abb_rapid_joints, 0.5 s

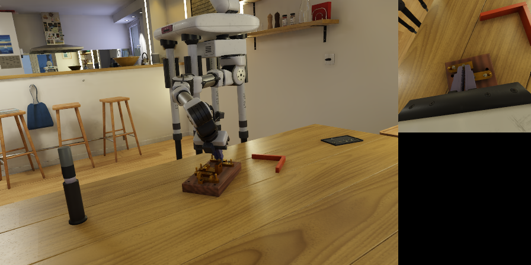R joints 79 88 -99 64 -64 107 -137, 605 -364 60, -31 50 -81, 84 55 1, 5. Torso joints 599. Base. Camera 1423 -922 399, -84 49 -24, 52 85 -7
MoveAbsJ [79.3,87.6,-99.3,64.0,-63.5,107.2,-137.0], vmax, fine, tool0;
g_MoveTo 4.9;
Set_torso [598.6];
Set_base [0.0,0.0,0.0];

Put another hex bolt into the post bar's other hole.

MoveAbsJ [79.2,87.3,-99.5,63.9,-63.8,106.9,-137.1], vmax, fine, tool0;
g_MoveTo 6.0;
Set_base [-0.1,-0.2,0.0];
